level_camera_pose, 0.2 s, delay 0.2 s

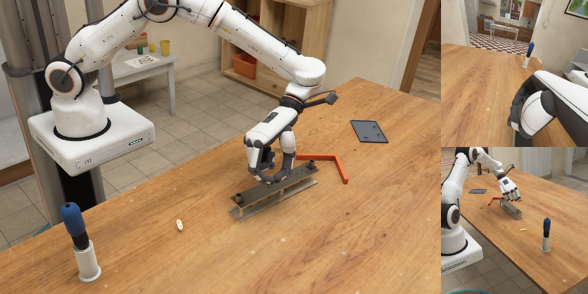R 142 616 776, 11 91 -39, -91 -7 -40, 0, tips 25 56 154, 27 77 156, 9 62 97, -14 58 86, -30 57 78. Base. Camera 717, 1 55 84, 100 -1 0
R536654444511591461409493460000t500500500i500500500m500500500r500500500l500500500 B500500500

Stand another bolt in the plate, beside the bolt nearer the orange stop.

R537655447515594471424492435000t500501499i500499499m500500501
